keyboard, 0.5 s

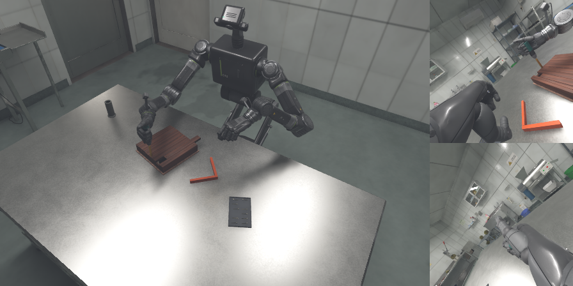R -256 835 948, 72 2 -70, -69 -2 -72, 0, tips 66 95 80, 22 47 74, 5 45 74, -12 45 73, -29 45 74. L 52 870 952, -36 91 -22, 78 42 47, 21, tips 17 -22 106, 17 -72 108, 6 -44 74, -10 -40 66, -21 -39 59. Base. Camera 1059, 0 68 73, 100 -1 0

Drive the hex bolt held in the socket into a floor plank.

R> f1 L> x1
